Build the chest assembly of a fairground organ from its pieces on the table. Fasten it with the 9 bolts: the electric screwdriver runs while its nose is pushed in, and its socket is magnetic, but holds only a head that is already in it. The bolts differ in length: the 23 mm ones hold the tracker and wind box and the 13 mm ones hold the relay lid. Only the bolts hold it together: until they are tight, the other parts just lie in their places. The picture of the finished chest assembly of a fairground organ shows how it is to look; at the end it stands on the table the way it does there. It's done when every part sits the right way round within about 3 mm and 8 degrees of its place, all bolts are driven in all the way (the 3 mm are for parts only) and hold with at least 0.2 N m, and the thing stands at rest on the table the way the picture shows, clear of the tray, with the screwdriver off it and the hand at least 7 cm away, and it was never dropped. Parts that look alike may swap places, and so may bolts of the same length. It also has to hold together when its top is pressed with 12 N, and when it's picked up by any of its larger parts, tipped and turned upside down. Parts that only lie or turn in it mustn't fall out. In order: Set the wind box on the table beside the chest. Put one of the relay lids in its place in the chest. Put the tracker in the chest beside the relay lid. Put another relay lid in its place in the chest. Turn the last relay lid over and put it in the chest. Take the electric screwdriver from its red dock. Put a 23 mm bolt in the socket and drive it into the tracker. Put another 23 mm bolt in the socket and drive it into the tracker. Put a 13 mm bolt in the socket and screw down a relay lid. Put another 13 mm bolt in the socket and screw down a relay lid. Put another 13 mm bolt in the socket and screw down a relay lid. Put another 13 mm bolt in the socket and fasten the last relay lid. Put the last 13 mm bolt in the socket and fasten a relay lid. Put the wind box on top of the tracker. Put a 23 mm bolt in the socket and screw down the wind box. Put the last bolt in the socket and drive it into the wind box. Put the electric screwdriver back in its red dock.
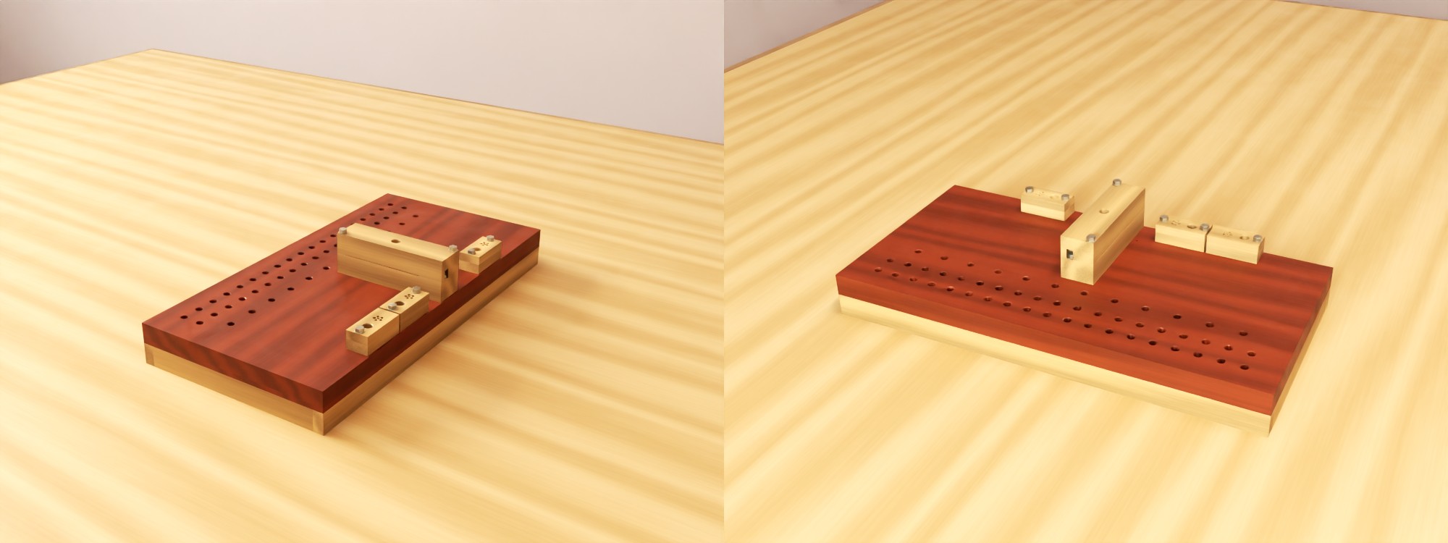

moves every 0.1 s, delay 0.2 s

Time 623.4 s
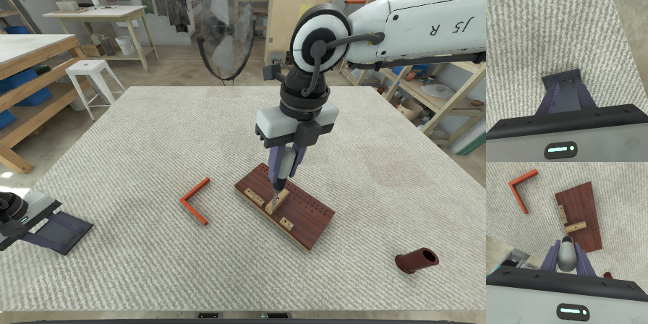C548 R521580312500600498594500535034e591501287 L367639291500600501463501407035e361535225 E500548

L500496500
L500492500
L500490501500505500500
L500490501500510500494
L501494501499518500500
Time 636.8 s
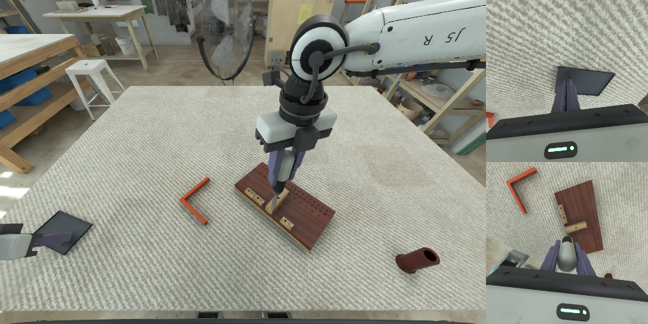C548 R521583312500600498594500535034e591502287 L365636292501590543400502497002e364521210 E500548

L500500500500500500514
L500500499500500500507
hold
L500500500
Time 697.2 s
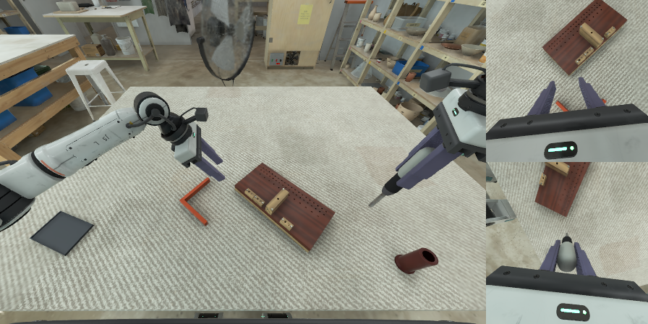C548 R589577306501600501544499590034e633523245 L480608338544589509522499402060e394561282 E500548

R529499464499490499500 L453487507498500512500
R528499465499491499500e501529465 L452487506498500512500
R525500467499491500500 L452486506498500512500
R519503474499493500500 L453486506498500512500
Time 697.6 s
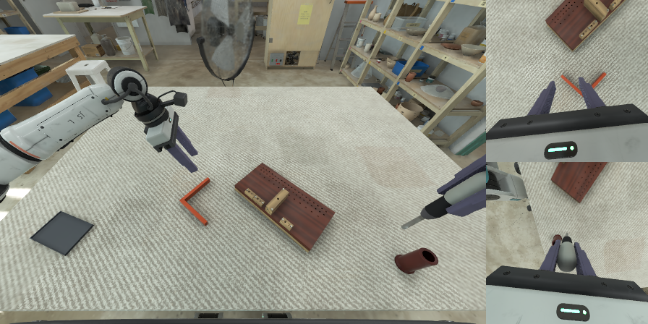C548 R603577291501600500528499596034e637535228 L459603341528596506522500402060e391553282 E500548

R514506481499495499500e497510478 L454486507498500512500
R508506489 L458487507498500511500
R503505496 L465488506498500509500
R500502499500500500500 L475492503499500506500
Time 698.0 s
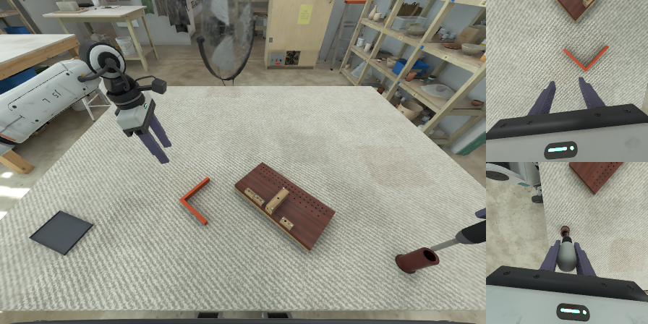C548 R612578279501600500517500599034e636544215 L438597344511599503521500402060e388546282 E500548

L485495502500500504500
L493497501
R500499500 L498499500
hold
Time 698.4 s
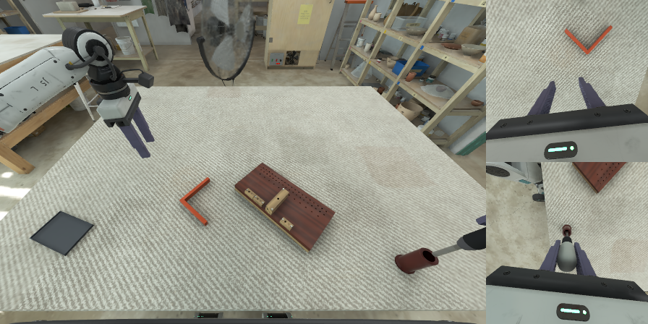C548 R612580278502600500517500599034e636545213 L426593345501600501521501402060e388542282 E500548

hold
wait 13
R500500500
R500503500e500496496
R500507500
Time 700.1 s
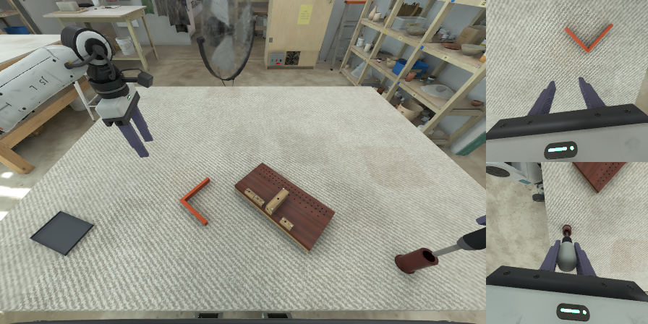C548 R612580278502600500517500599034e636545213 L426593345500600501521501402060e388542282 E500548

R499513500e499497492
R499519500
R500524500e498496489
R500526500
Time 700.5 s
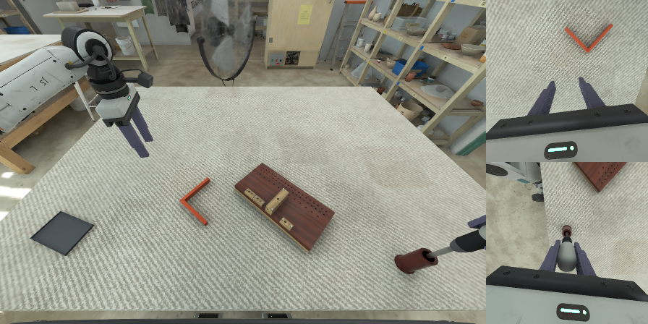C548 R612585278502600500517500599034e635544211 L426593345501600501521501402060e388542282 E500548

R500526500
R500524500
R500518500
R499514500
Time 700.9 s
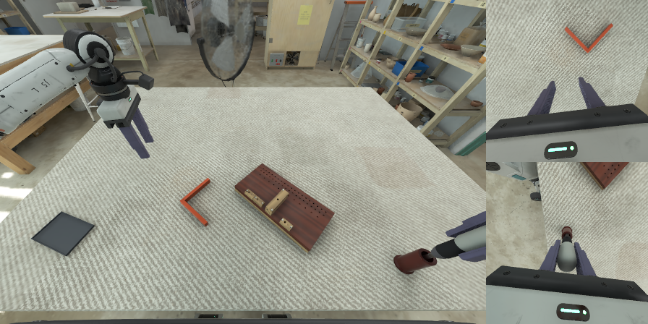C548 R612598278502600500517500599034e635544207 L426594345500600501521501402060e388543282 E500548

R499511500
R500508500
R500504500
hold
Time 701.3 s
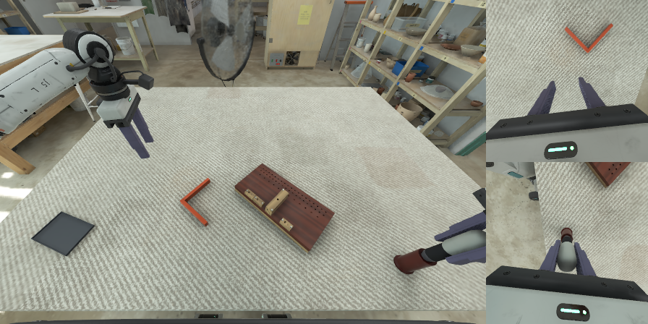C548 R612604278502600500517500599034e634543206 L426594345500600501521501402060e388543282 E500548

hold
hold
hold
hold
hold
R500502500500500500524
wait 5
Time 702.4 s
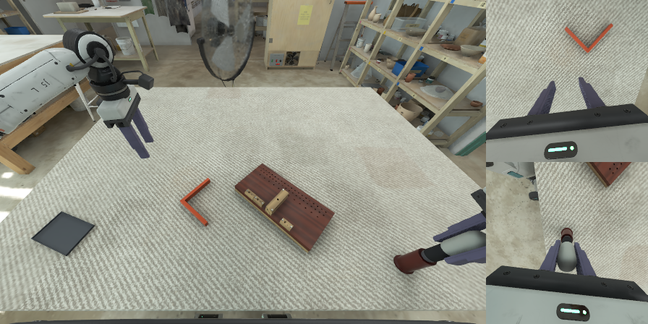C547 R612605278502600500517500599038e635543206 L426594345501600501521501402060e388543282 E500548

R500498500
R501492500
R500483500
R499471499
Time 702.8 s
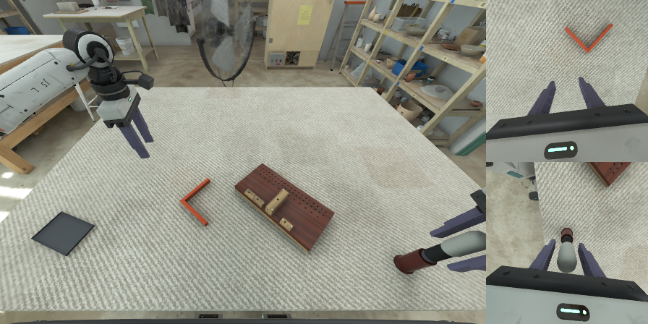C547 R612605278502600500517500599058e634543206 L426594345501600501521501402060e388543282 E500548

R499462499
R500459500
R500463501
R499473500
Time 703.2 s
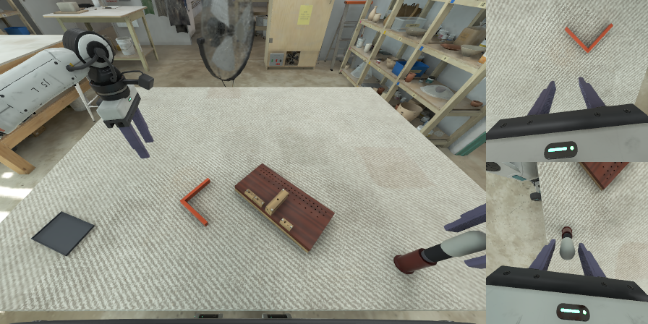C548 R612593278502600500517499599058e635543207 L426594345500600501521501402060e388543282 E500548

R500484500
R500493500
R500498500
hold
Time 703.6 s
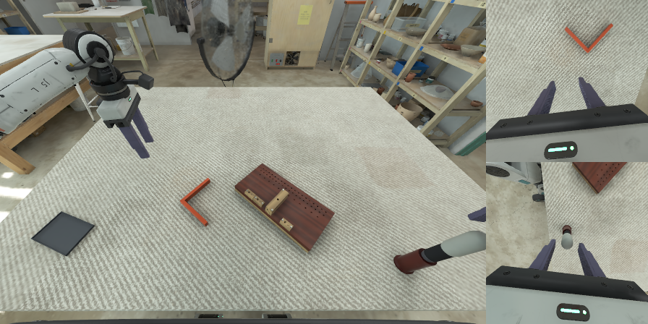C548 R612581278502600500517500599058e636541211 L426594345500600501521501402060e388543282 E500548

hold
hold
hold
hold
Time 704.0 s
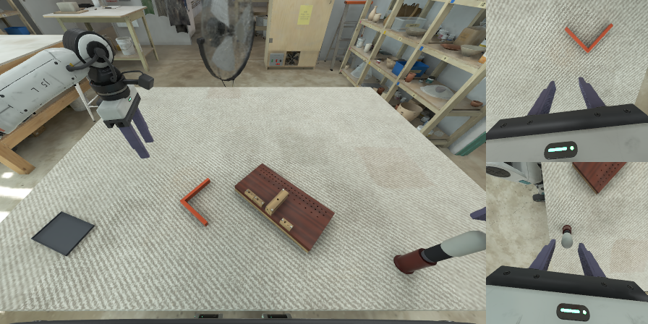C548 R612580278502600500517500599058e636541212 L426594345500600501521501402060e388543282 E500548

hold
hold
hold
hold
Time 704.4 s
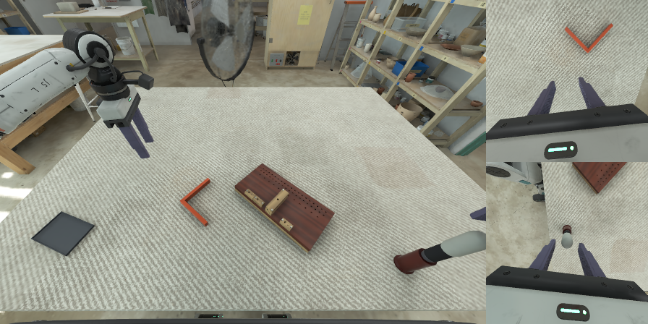C548 R612580278502600500517500599058e636541212 L426594345500600501521501402060e388543282 E500548

done
